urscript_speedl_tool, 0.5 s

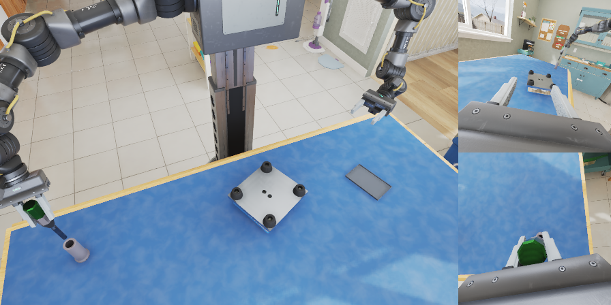R -508 656 351, 20 91 -37, -88 0 -48, 33. L 473 687 766, -73 6 -68, -68 0 73, 70. Base. Camera 929, -2 75 66, 100 2 0

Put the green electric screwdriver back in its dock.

speedl(in_tool([-0.017, 0.007, 0.037, 0.00, 0.01, 0.01]), a=5) # right
rq_move(255) # right
speedl(in_tool([0.000, 0.000, 0.000, 0.00, 0.00, 0.00]), a=5) # left
rq_move(94) # left
set_base([0.000, 0.000, 0.000])
